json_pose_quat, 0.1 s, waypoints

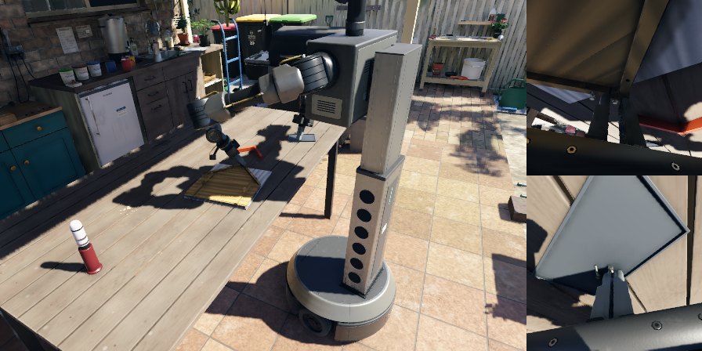R 431 -245 18, 1 41 -91, -100 2 0, 2. L 468 181 46, -29 -49 -82, 87 -50 0, 13. Base. Camera -474 1141 767, 56 -65 -51, -78 -63 -4
{"right": {"position": [0.431, -0.245, 0.018], "rotation": [0.149, -0.683, 0.700, 0.145], "gripper": 0.002}, "left": {"position": [0.468, 0.181, 0.046], "rotation": [0.148, 0.826, 0.478, -0.258], "gripper": 0.013}, "base": [0.000, 0.000, 0.000]}

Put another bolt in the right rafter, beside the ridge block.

{"right": {"position": [0.431, -0.245, 0.023], "rotation": [0.150, -0.683, 0.700, 0.144], "gripper": 0.000}, "left": {"position": [0.467, 0.180, 0.052], "rotation": [0.148, 0.827, 0.477, -0.257]}}
